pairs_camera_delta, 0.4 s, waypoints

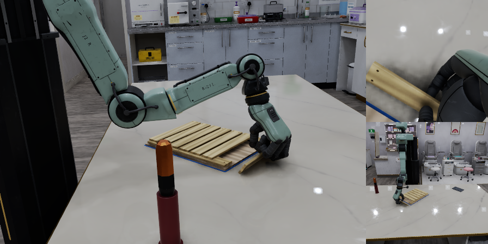R 232 99 1044, -20 83 52, 71 49 -51, 3, tips 22 38 128, 25 67 131, 8 54 77, -13 50 69. Base. Camera 445, -5 -95 -32

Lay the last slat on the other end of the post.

position x=+0 y=-1 z=+1 grip=+25 thumb thumb_x=-1 thumb_y=-17 thumb_z=+2 index index_x=-3 index_y=+21 index_z=+0 middle middle_x=+0 middle_y=-1 middle_z=+12 ring ring_x=+0 ring_y=-3 ring_z=+10 | base forward=+0 left=+0 turn_left=-0.1
